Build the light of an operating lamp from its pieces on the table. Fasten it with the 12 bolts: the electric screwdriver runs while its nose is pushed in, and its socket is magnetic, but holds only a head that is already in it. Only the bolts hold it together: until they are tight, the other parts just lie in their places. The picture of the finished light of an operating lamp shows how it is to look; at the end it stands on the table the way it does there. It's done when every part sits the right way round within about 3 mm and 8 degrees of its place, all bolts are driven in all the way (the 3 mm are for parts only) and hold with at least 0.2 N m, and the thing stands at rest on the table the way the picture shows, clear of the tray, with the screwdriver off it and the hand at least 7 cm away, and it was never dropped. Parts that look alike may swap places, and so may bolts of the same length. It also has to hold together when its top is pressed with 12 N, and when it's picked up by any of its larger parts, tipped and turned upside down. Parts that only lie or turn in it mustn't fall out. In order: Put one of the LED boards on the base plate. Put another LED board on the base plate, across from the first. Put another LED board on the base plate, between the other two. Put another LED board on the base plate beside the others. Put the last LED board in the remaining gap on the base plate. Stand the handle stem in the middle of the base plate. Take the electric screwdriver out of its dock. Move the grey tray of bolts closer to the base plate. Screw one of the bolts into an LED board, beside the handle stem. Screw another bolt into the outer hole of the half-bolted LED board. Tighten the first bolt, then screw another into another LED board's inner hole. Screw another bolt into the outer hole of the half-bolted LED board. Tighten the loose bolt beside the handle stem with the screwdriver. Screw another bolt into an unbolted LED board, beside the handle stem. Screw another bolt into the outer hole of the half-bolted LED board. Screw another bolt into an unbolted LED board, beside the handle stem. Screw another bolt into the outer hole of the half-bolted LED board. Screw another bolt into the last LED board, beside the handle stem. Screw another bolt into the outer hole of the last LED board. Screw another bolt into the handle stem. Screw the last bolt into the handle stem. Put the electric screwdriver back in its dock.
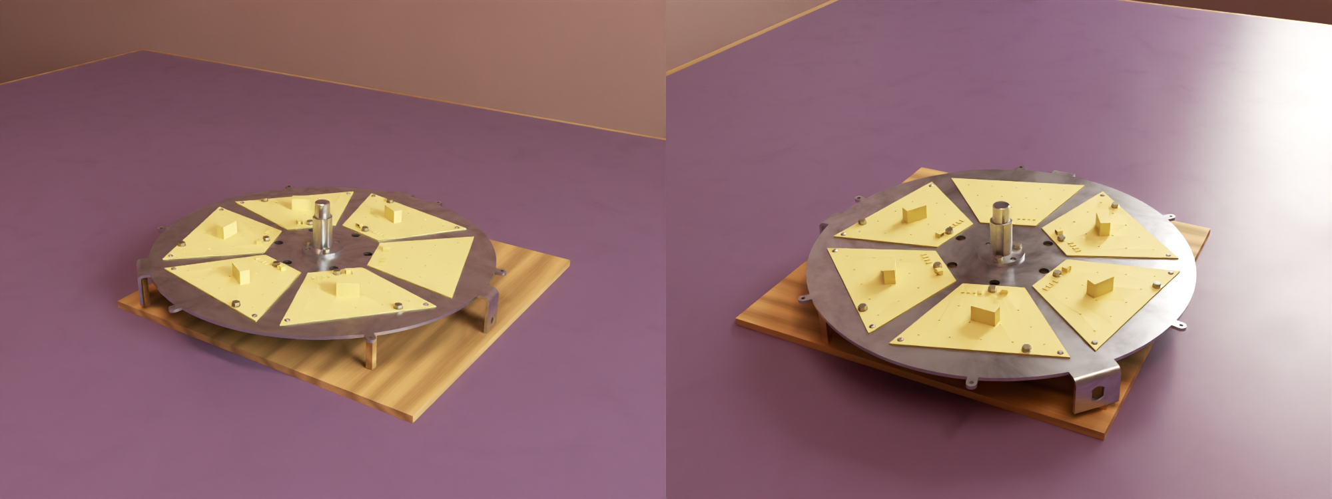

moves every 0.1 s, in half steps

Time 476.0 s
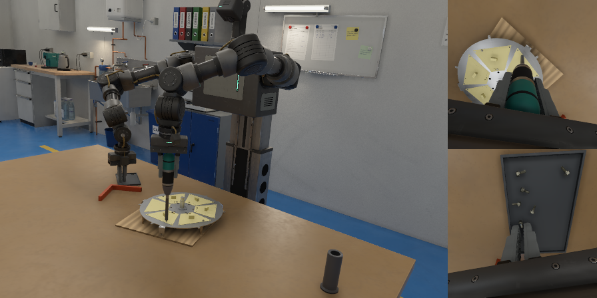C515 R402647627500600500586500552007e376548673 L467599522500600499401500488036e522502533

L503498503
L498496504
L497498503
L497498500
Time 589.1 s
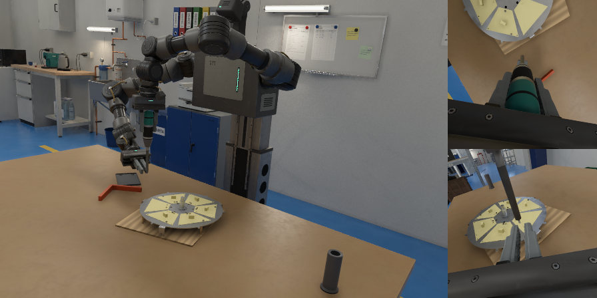C515 R436617581551524418415500447009e379560683 L439577579500600499410499455036e495488560

R423504558536526513500 L551500504500510500500
R400514558553540519500 L569506504500516500500
R396524556564548522505e469414526 L579510500501518499500
R397528563570552519500 L585512500501518499500
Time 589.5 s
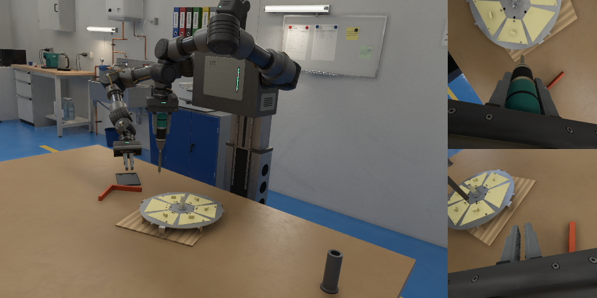C515 R416620594524559423404504473009e373547694 L453578580500600499406499465036e503488552

R404528573572554515500 L585514500501518499500
R414528592570558508500 L585514503501518499500e547500462
R424524606568560502497e490432460 L585514503501518499500
R438522615562564496500 L585514503500516500500
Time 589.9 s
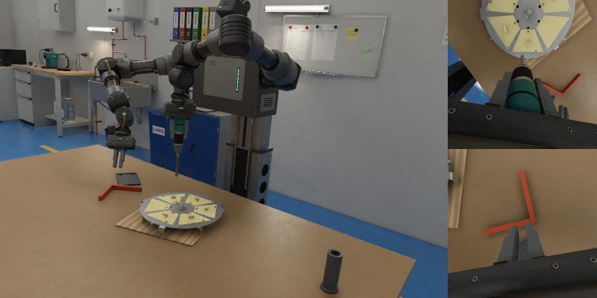C515 R401625613497588453401504514011e370533691 L470582580499600500403499477036e512488544

R451520617557568491507 L585514503500516500500
R471522615551574485500e500468462 L579522503501516499500
R485520610547578480500 L571530502501516499500
R496518595537582479500 L547544503
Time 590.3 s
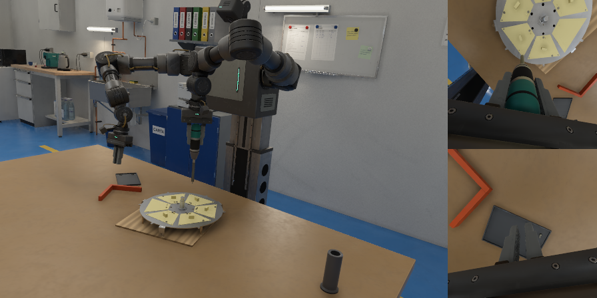C515 R395629634493599487420502559011e370526685 L484587580499600500401499487036e519491538

R500520579528586480500 L524554502499506499500
R502534558518580484500 L507552502e484540498
R502552540512566489500 L500536500
R501558524506542495500 L500518500
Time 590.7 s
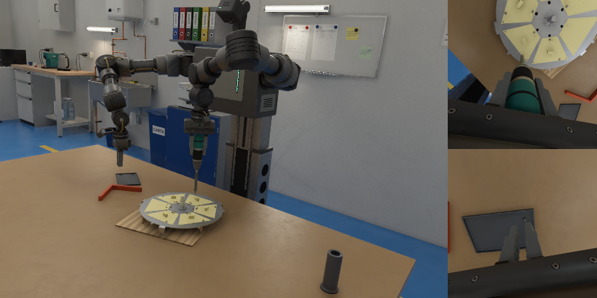C515 R395636645499600500459500591011e370530688 L486596580500600500401500488036e518498537

R503552509e504530493
R503532500500504500500
R501514499 L500498500
hold
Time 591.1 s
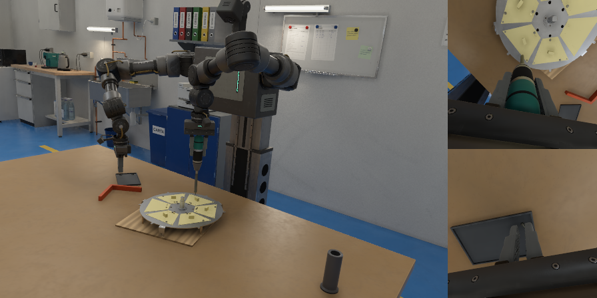C515 R396642645500600500463500593011e370534686 L486597580500600500401500488036e518499536

hold
hold
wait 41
R500504500500502500500
R500516500500508500500 L500502500
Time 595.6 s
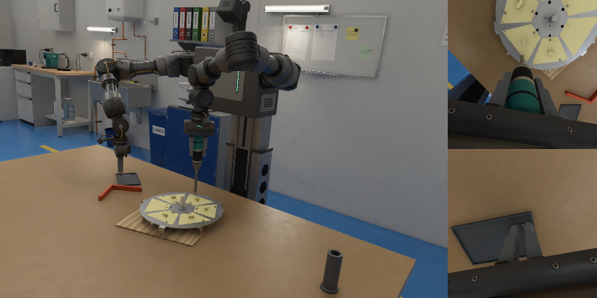C515 R395642645499600500463500593011e370534686 L486597580500600500401500488036e518499537

R500524500500510500500 L499506499
R500526500500508500500 L499506499
R500518500500504500500 L500504500
R501510501500502500500
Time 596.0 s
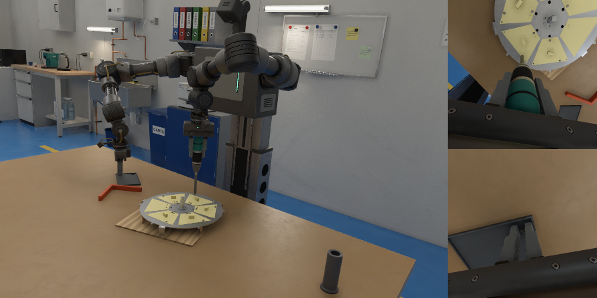C515 R395646645499600500467499595011e371537686 L486598580500600500401500488036e517501536

hold
L500498500
hold
L499500499
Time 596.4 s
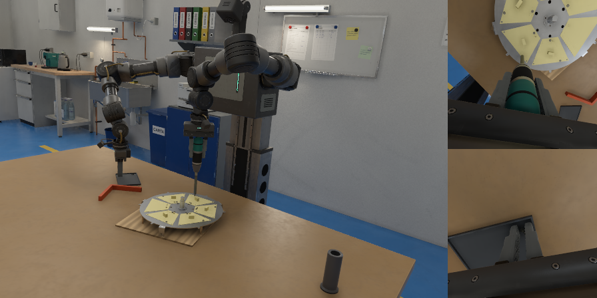C515 R395647645499600500468500595011e371538686 L486598580500600500401500488036e517501536

hold
L503498500
hold
L503498503
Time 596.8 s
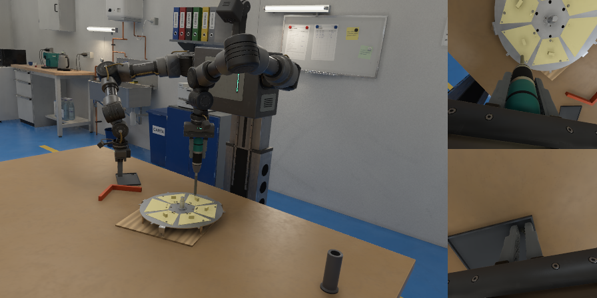C515 R395647645499600500468500595011e371538686 L486599580500600500401500488036e518501536

L498498504
L496498501
L496498498
L500498497
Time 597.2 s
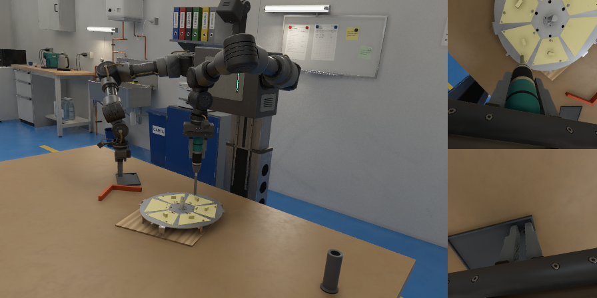C515 R395647645499600500468500595011e371538686 L485599580500600500401500488036e517501537

L503500497
L503500500
hold
hold
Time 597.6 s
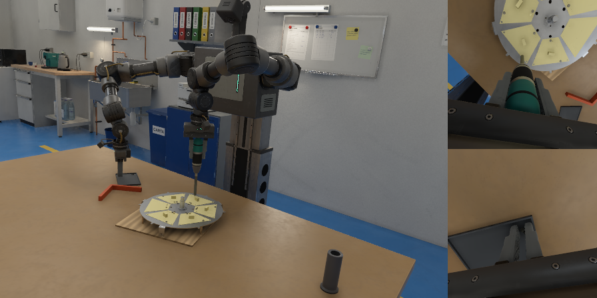C515 R395647645499600500468500595011e371538686 L486599580500600500401500488036e517502536

hold
hold
hold
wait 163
L500500500
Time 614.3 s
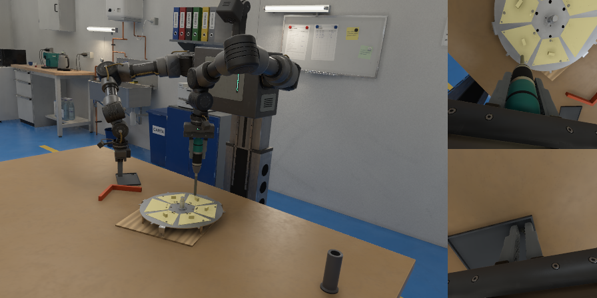C515 R395647645499600500468500595011e371538686 L486599580500600500401500488036e517502536

R501502501500500500489 L499502501
L499504501
L499506501
L500508500
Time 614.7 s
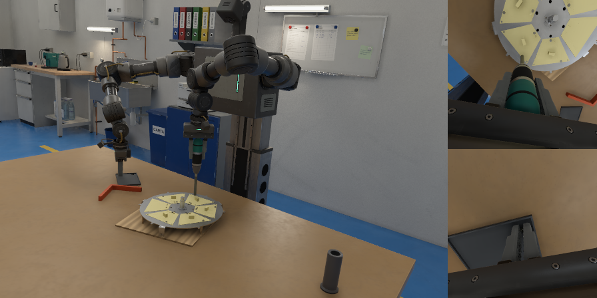C515 R395647645499600500468500595006e371538686 L486600580500600499401500488036e517502536

L500510500
L500510500
R500500500 L500510500
R501492499
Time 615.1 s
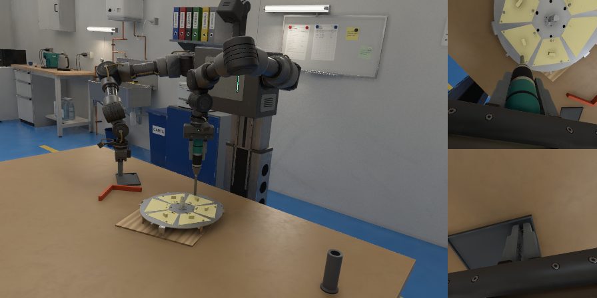C515 R395647645499600500468500595006e371538686 L486601580500600499401500488036e516503536

R502480496
R505484490
R508496485
R506510486 L500508500
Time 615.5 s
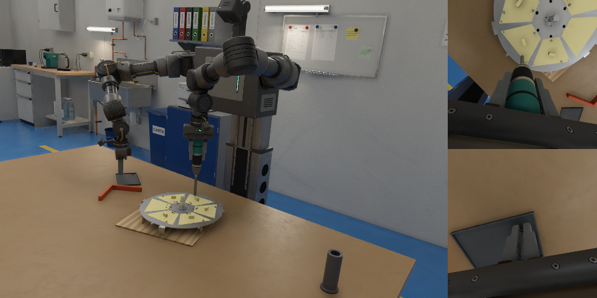C515 R396644644499600500468500595006e371537685 L486601580500600499401500488036e516503536

R502516493500500500514
R499514499500500500505
hold
hold
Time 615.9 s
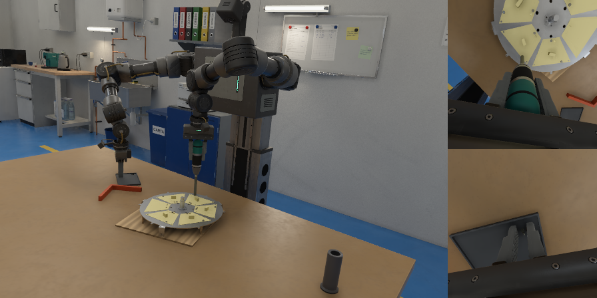C515 R397647643500600500468500595016e372538683 L486601580500600499401500488036e516503537

hold
L501508499
hold
hold
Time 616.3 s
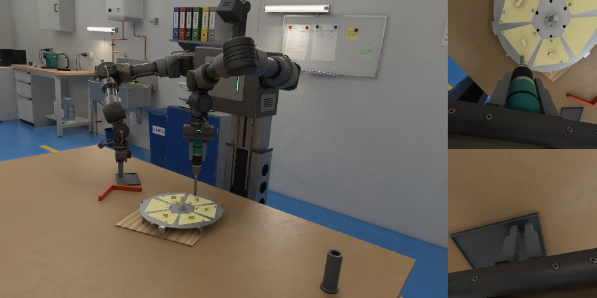C515 R397647643499600500468500595011e372538683 L486601580500600499401500488036e517503536

R500500500
R500488500500498500500
R501476501500494500500
R506474503500484500500 L500508500
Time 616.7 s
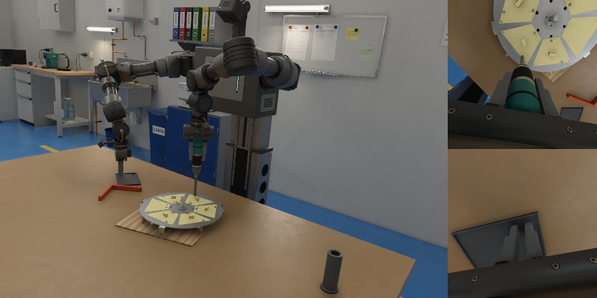C515 R397645643499600500466500594011e371537684 L486601580500600499401500488036e517503536

R508484506500472500503e497484497
R508492506500466500500
R508494506500466500500
R507494504501472499500
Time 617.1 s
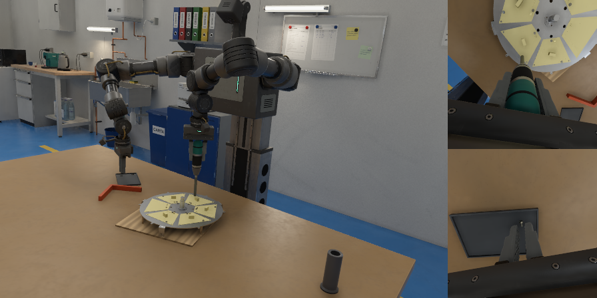C515 R398642644499600500448500586011e371534684 L486601580500600499401500488036e516504536

R507496504501478499503
R504498502500488500496
L500508500
hold
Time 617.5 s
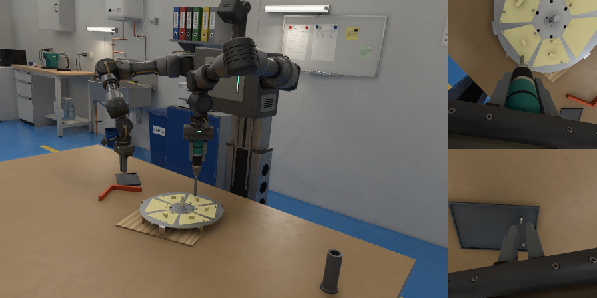C515 R399641645500600500440500580014e371534684 L486601580500600499401500487036e516504536

hold
hold
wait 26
R500502500500502500500 L500504500
R500504500500506500500 L501494499
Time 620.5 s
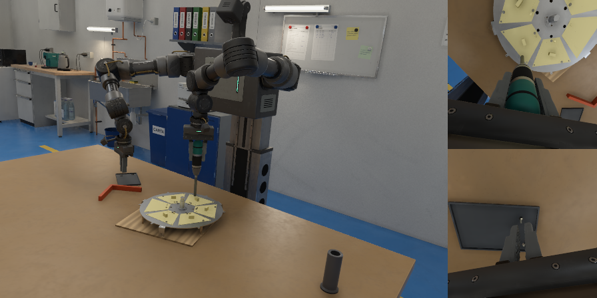C515 R399642645500600500440500580009e371534684 L486601580500600499401500488036e516504536

R501506499500510500500 L501482499
R501508499500514500500 L501472499e507472499
R501508499500514500500 L500458500
R500508500500514500500 L500446500
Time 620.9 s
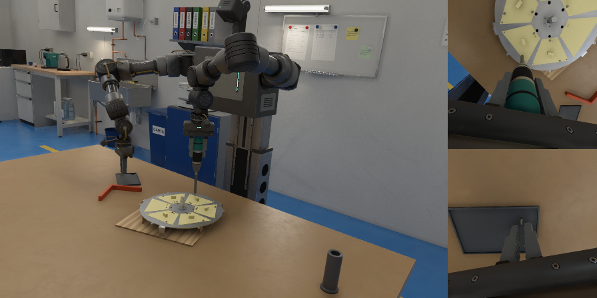C515 R399643644500600500447500585009e371535683 L486596580500600500401500488036e518499536

R501510501500514500505 L499446501
R503508500500514500500 L500452500
R501508499500514500500 L500468500
R501506499500514500497 L501484501
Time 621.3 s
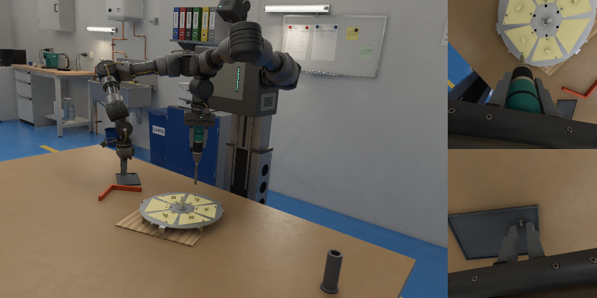C515 R400645644500600500455500589014e371536683 L486588580500600500401500489036e520492537

R501508499500512500500
R503510500500508500500
R501510501 L500498500
hold
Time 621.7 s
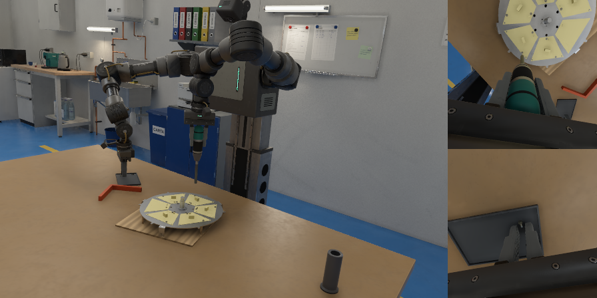C515 R400646644500600500461500592011e372538683 L486587580500600500401500488036e520492537

R500502500
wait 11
R501500499500500500489
hold
hold
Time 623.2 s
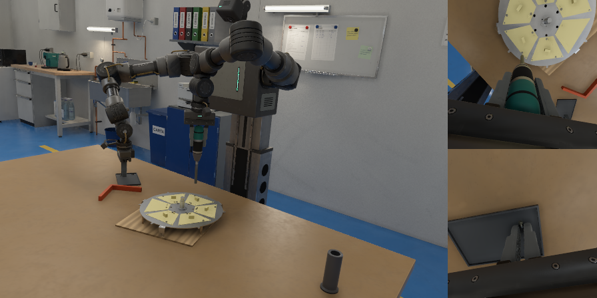C515 R400647644500600500461500592002e372538683 L486587580500600500401500488036e520492537

hold
hold
hold
hold
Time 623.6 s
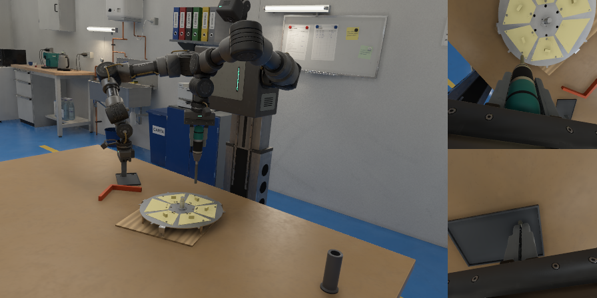C515 R400647644500600500461500592002e372538683 L486587580500600500401500488036e520492537

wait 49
R500484500 L492496500500504500500
R500464500 L480492499500508500500
R497444491497484503500 L462488500500516500500
R496436481497462506500 L448486500500522500500
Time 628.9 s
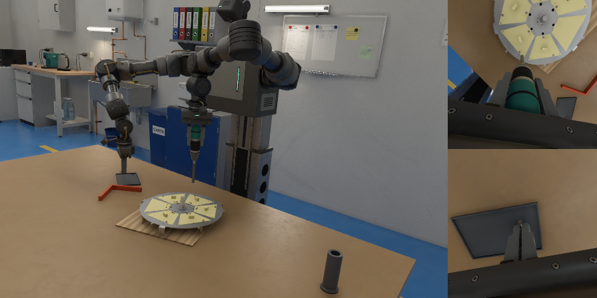C515 R400641644499600500458500591002e371534684 L482586580500600500400500494036e518491538

R494446462491438511500 L436484499501528501500e469486526
R493466446487424515500 L429482498501530501500
R494482426478418518500 L425482499499532501500
R496486408470418520500e500500494 L421480500499532501500
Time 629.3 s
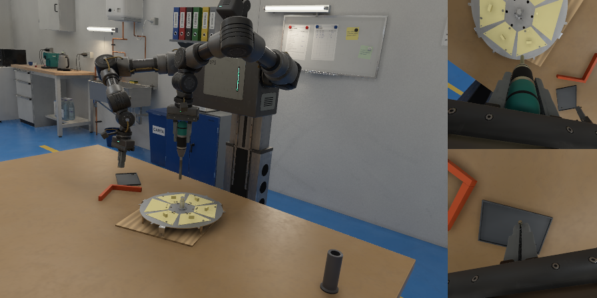C515 R399633634493599489421501562002e371530681 L469584579500600500401500514036e512489543

R506486393458422520500 L421480500499532501500
R521484387450428517500 L424480500500532500500
R539482384442434511500 L425480499500532500500
R552480386436438505500e506554544 L425480499500532503500
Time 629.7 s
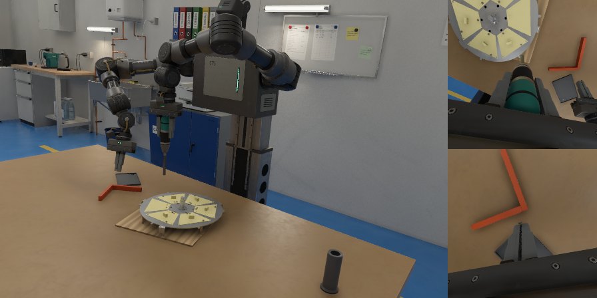C515 R402630612496590457401502515002e371534684 L453580579500600500406500535036e503487552

R567480393432442498500 L431482499500530503500
R580476404430442492500 L438484498499526501500
R590474421427446486500 L453488500499520501500
R601470433424448481500 L465490500499514501500
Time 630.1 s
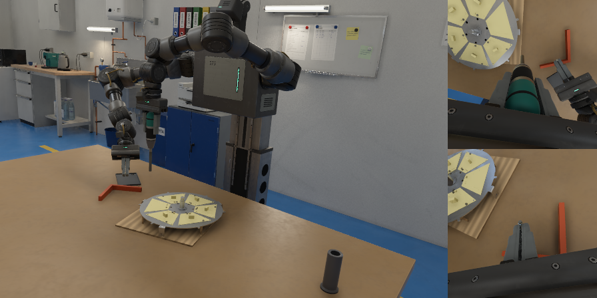C515 R417627593522563426403504475002e373547689 L441578579499600500414500551036e497486560

R602474440430454478500e535586476 L482494501500508500500
R600480442438458478500 L493496498
R577492447458472484500
R551502455
